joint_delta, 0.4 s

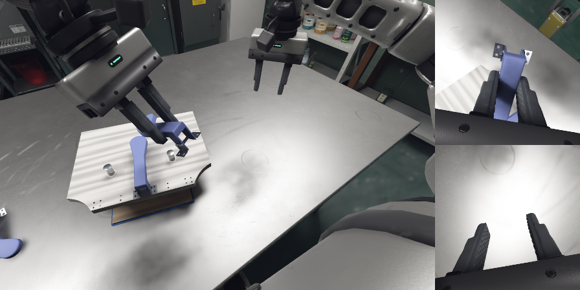R joints 83 66 -70 100 90 -105 -102, 430 -351 954, -1 -1 -100, 71 70 -1, 47. L joints 102 17 -86 96 -56 77 -69, 338 -67 1014, -31 -38 -87, -55 82 -16, 23. Torso joints 345. Base. Head -28 48. Camera 110 -37 1217, 59 -31 -74, -47 -88 0

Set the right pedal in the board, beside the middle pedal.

R499502494503500507501500 L499405435471349555272477 T504 B500500500 E501500
